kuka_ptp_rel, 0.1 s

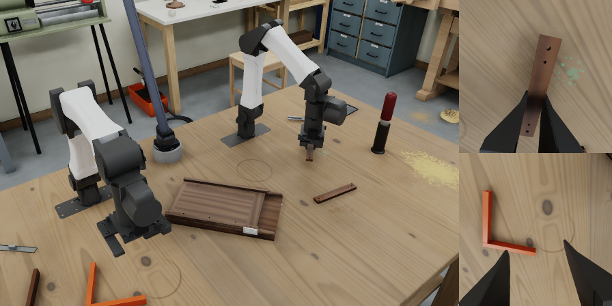R joints 1 24 74 81 91 1, 398 -298 127, 2 -2 -100, 1 100 -2, 75. L joints -12 3 120 56 89 -61, 302 389 41, 2 -1 -100, 75 66 1, 21. Camera 1027 -464 782, -67 47 -58, 59 81 -2

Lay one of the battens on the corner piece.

L: PTP_REL {A1 2.19, A2 1.32, A3 -3.35, A4 2.05, A5 0.00, A6 2.16}
L: GRIP(18.3)
